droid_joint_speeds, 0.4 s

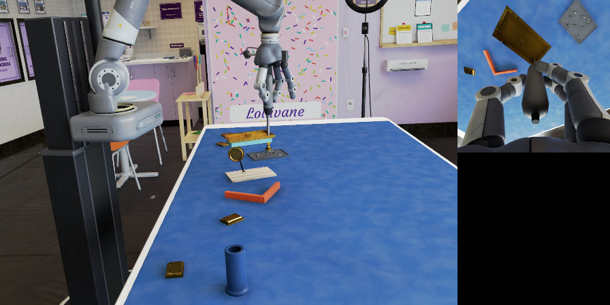R joints -27 19 -10 103 -15 70 -70, 541 172 275, -3 1 -100, 41 91 -1, 22, tips 0 -22 174, 30 12 177, 0 23 176, -30 95 176. Torso joints 747. Base. Camera 780 -1210 504, -26 92 -28, 96 26 -6

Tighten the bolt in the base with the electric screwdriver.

[0.00, 0.01, 0.00, 0.00, 0.00, 0.00, 0.00, 0.95, 0.000, 0.000, 0.000, 0.000, 0.000, 0.000, 0.000, -0.003, -0.001, 0.000, 0.000, 0.000, 0.000, 0.000, 0.000, 0.000]
